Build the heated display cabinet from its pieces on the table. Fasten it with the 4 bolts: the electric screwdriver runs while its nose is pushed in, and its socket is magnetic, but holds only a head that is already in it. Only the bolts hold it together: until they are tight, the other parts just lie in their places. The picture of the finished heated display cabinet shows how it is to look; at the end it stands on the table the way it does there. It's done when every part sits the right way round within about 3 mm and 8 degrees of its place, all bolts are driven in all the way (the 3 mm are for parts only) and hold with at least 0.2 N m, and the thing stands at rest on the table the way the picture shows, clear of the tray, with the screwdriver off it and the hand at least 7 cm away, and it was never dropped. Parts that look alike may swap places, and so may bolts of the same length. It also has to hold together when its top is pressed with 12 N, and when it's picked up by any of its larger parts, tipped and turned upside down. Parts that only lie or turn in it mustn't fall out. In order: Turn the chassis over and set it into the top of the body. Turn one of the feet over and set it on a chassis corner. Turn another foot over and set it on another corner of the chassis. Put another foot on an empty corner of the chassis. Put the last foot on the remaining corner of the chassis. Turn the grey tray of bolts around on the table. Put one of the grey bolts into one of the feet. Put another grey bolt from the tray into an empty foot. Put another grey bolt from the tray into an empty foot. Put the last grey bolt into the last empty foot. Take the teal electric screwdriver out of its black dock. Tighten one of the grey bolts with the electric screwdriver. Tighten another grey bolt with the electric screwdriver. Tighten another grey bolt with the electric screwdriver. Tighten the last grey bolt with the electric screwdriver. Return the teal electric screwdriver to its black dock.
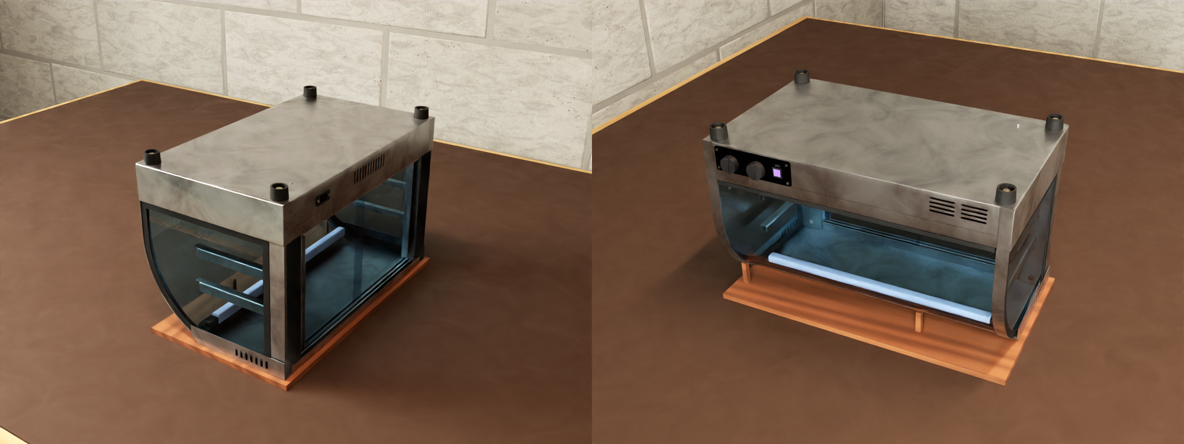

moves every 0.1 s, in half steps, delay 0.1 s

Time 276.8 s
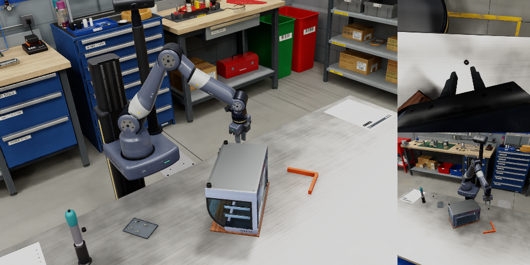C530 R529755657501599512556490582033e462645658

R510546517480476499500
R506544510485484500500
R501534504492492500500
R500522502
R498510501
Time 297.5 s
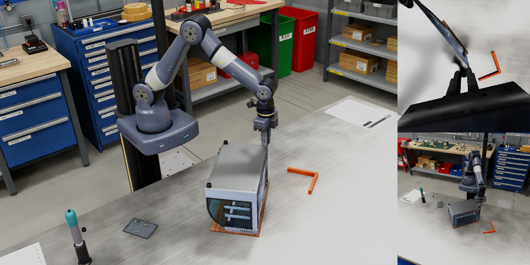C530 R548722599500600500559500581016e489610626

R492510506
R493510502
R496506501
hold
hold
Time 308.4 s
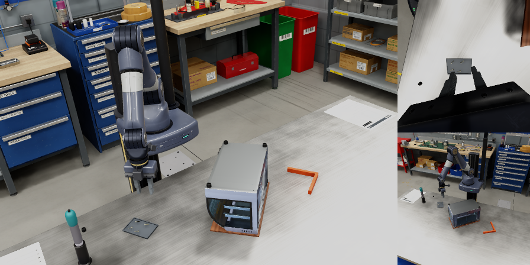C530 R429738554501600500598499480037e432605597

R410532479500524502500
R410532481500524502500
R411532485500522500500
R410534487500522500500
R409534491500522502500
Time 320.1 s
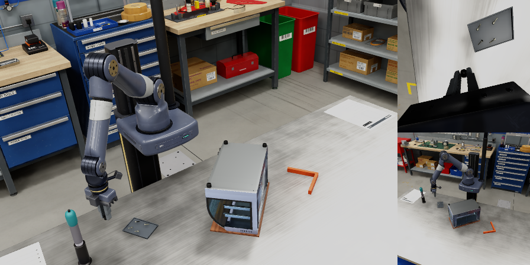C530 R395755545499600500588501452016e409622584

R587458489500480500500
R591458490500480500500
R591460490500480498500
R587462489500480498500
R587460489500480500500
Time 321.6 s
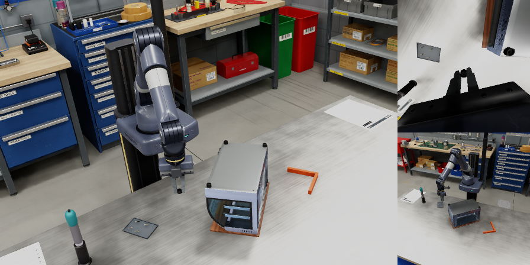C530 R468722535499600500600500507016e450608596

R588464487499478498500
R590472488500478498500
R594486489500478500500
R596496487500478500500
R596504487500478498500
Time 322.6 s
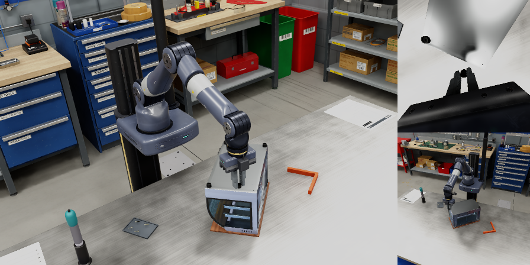C530 R519716527499600500589501546016e475624591

R557510496500488500500
R532512502500492500500
R513512507499494498500
R497512512
R490512516
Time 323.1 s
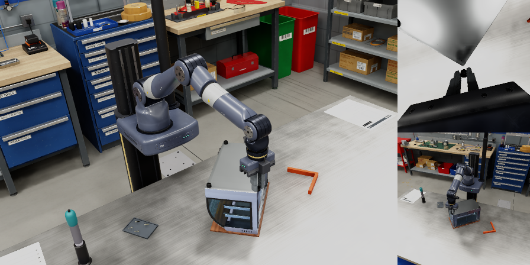C530 R532720527500600500583500556016e482632590

R491508512
R497502505500500500500
R498498501
hold
hold
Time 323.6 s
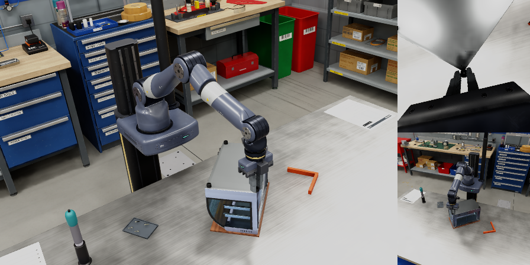C530 R531722528500600500583500556016e482631590

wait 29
R497500503
R494500509
R491502512
R488506514
R491508512
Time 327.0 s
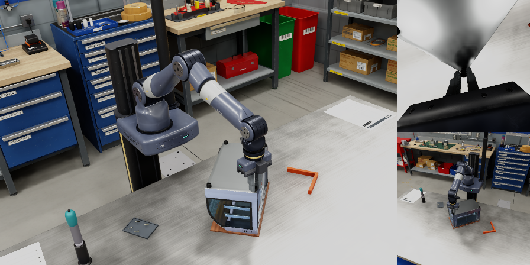C530 R529722530500600499583500556016e481630591

R495508505
R498506501
hold
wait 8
R498500501500500500512
hold
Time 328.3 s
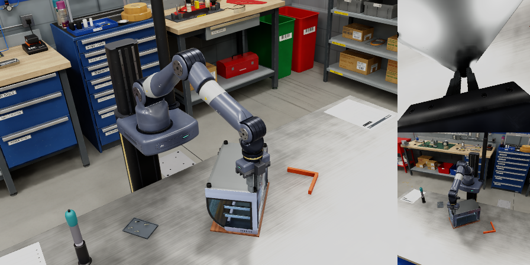C530 R529724531500600499583500556016e481629591

hold
hold
hold
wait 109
R498494501
R498484501
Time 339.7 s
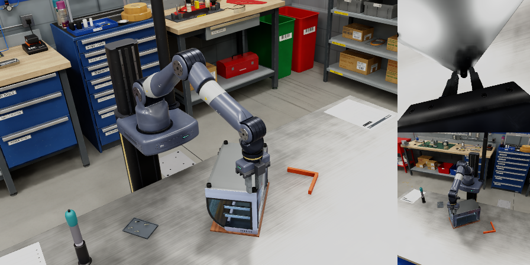C530 R529724531500600500583500556028e481629591

R491474502500504500503
R481468501500512500500
R466468504500524500507
R451472506500534500500
R440482509500542500509
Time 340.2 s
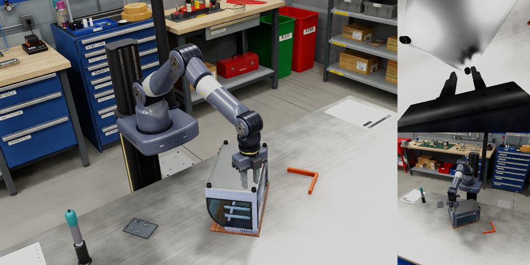C530 R525718532500600499588500548038e478624593

R431490511500548500500
R422496513500552500509
R420498515500554500500
R418498514500556500510
R418498514500556500500
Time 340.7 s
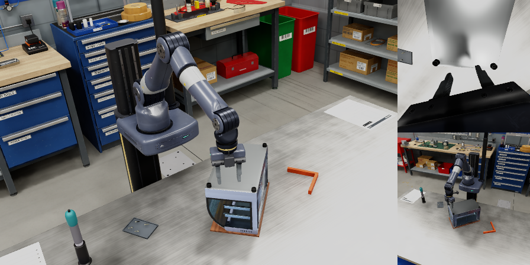C530 R506716535500600499600500504056e468614597

R416500514502558500510
R416500512502558500500
R418506512500556500510
R416518514500558500500
R418530512500558502510
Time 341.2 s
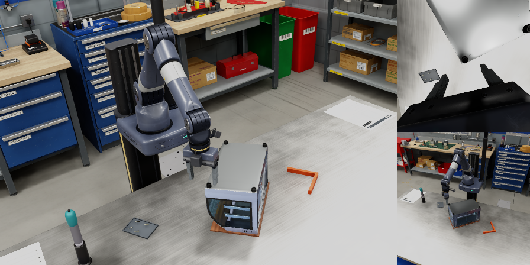C530 R485716538500600500588500452083e457606600

R421538511500556502500
R418542512500556500510
R418542512500558500500
R419544510500558500500
R416544512500556502500
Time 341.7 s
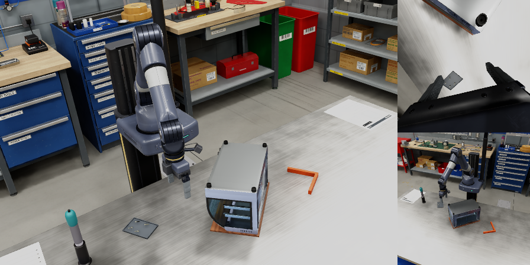C530 R463727541500600500550500413103e448606597

R416544512500556502500
R418544512500558500500
R416546512500558500504
R418544512500556500500
R425540512500552502497
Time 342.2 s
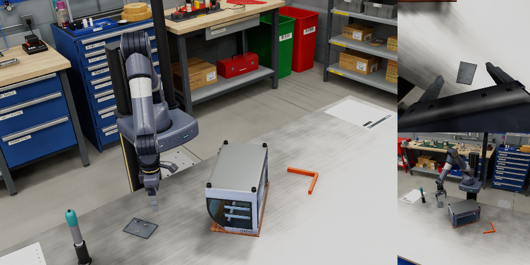C530 R440739544500600500497500400107e437610591

R431536511500548502500
R442534510500540500500
R459536508500530500500
R474534506500520502500
R487528503
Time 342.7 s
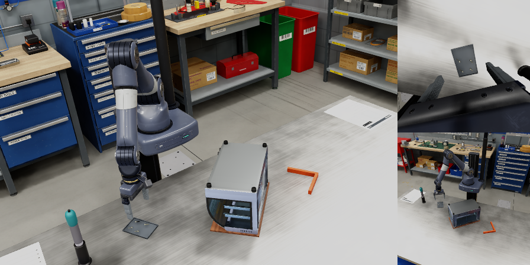C530 R423750547500600500457501409104e427616585

R495520503
R500508502500500500500
hold
hold
R500500500
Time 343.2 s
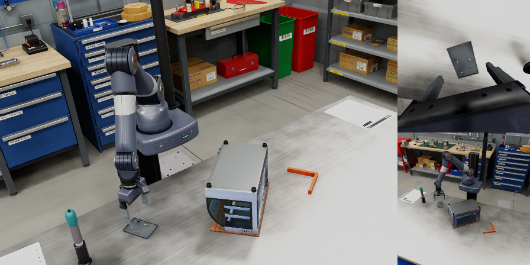C530 R422754547500600500454500411104e426619583

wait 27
R500500502
R500510502
R500522500
R500540498
R502554499500500500495
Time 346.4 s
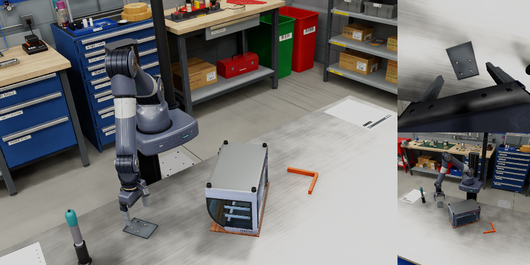C530 R422758547500600500454500411104e425621581

R502558500
R500554500498500500495
R500542502
R500526502
R500512500
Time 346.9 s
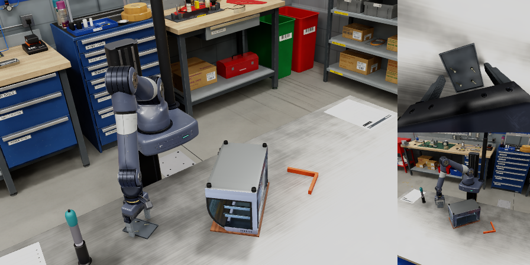C530 R422772547500600500454500411096e425632573

hold
hold
R500498502500500500460
R500498502500500500460
R500498502500500500460
R500498502500500500460
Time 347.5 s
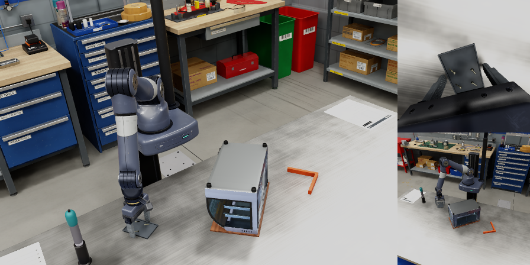C530 R422773547500600500454500411085e425633573

R500498502500500500460
R500498502500500500490
R500498502500500500490
R500498502500500500490
hold
hold
hold
hold
hold
hold
hold
R500498500
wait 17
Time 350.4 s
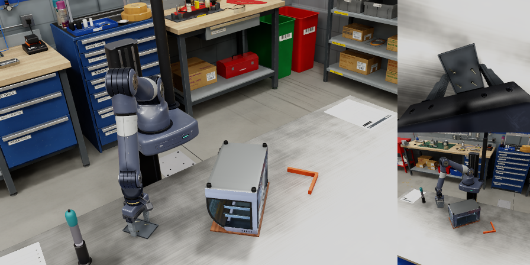C530 R422773547500600500454500411078e425633573

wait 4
R500490500
R500480500
R500466502500498500500
R500454502500494500500
R500462500500490500500
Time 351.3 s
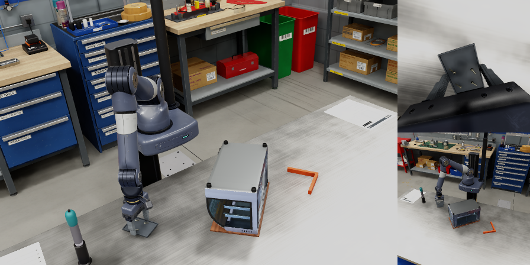C530 R422770547500600500454500411078e425631574

R501478502500486500500
R501490502500484500500
R502492500498482500500
R502494500498476500500
R503492503500470500500
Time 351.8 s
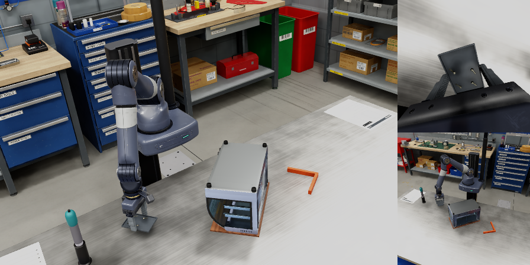C530 R422766547500600500467500406078e425627576

R503492503500466500500
R504492501500464500500
R504494501500464500500
R504494501500466500500
R504492501500466500500
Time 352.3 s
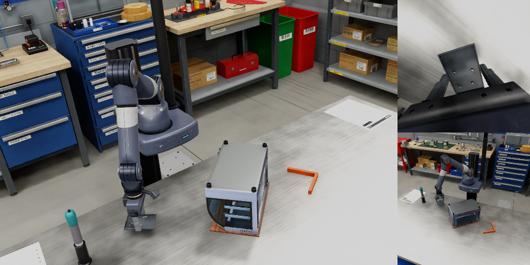C530 R424765547500600500501500400078e426627576

R504492501500464500500
R504492501498464500500
R503494503498466500500
R503492503500466500500
R504492501500464500500
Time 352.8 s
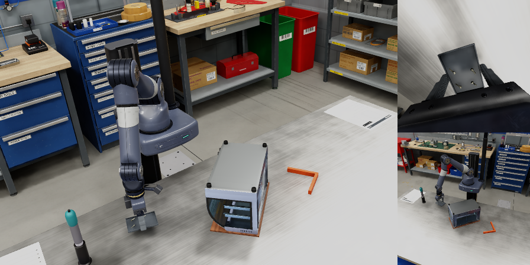C530 R425765547500600500531500405078e427627576

R504492501500464500500
R504494501500466500500
R504494501500466500500
R503492503500464500500
R503492503500464500500
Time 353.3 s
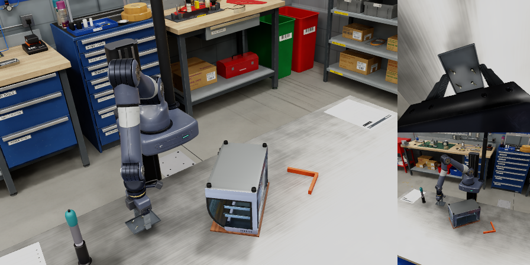C530 R426765547500600500561500420078e428627576

R504492501500466500500
R504494501500466500500
R503492503498466500500
R503492503498466500500
R504492501500464500500
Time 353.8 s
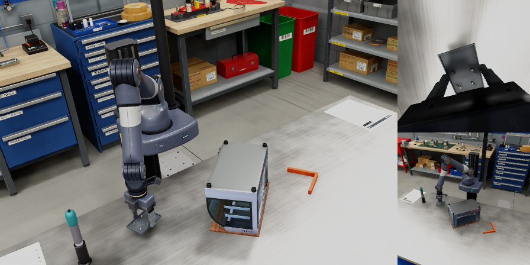C530 R427765547500600500583500445078e428627577

R504494501500464500500
R504492501500466500500
R503492503500466500500
R503492503500464500500
R503492503500464500500
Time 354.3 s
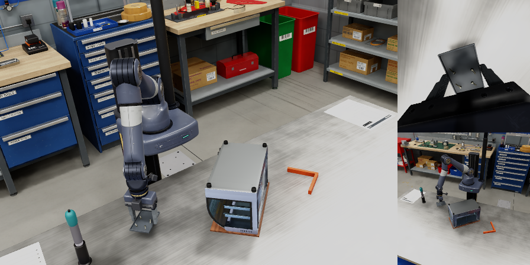C530 R428765547500600500597500475078e429626577

R504492501500466500500
R504492501500466500500
R504494501500466500500
R504494501500468500500
R503492503498474500500
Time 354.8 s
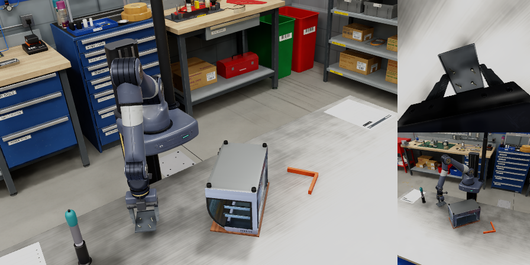C530 R429764547500600500600500509078e430626577

R501492502498480500500
R500496502500486500500
R500508502500488500500
R501520502500490500500
R501526502500494500500
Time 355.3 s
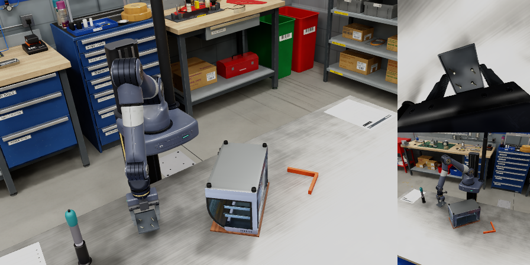C530 R429766547500600500596500527078e430627576

R500526502
R500520502
R500510502
R500502500
hold
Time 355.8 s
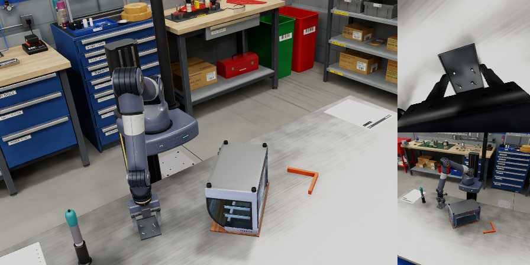C530 R430773547500600500595500530078e430633572

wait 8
R500498502
R500500502
hold
hold
hold
hold
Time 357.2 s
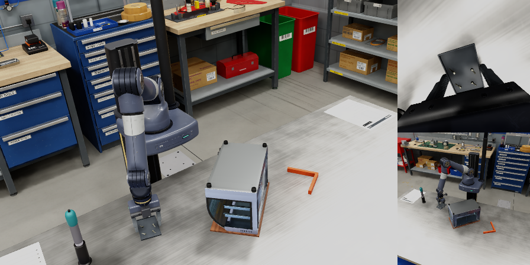C530 R430773547500600500595500530078e430633572

hold
hold
R500506502500498500518
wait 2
R500504502500500500500
hold
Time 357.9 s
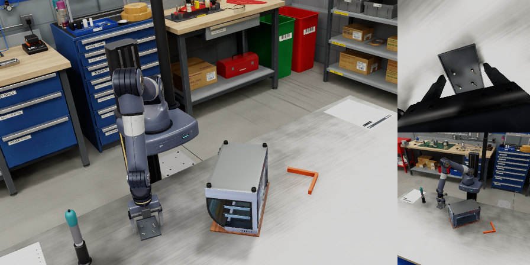C530 R429773547500600500595500531095e430634572

R501502502
hold
R500502502
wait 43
R500500502
R500492502
R501480504500502500497
R502468515505510497500
